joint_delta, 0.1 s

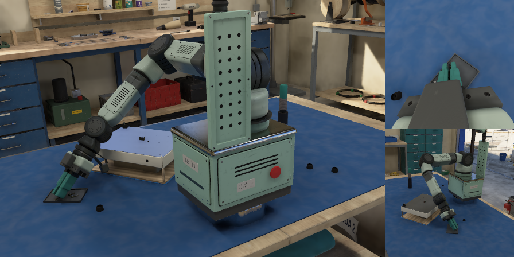R joints 2 86 51 99 -39 8 -60, 333 396 21, -19 69 -69, 96 27 0, 8. Camera -847 588 608, 82 -46 -34, -50 -86 -5

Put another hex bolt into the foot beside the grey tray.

R499498498501500499501492
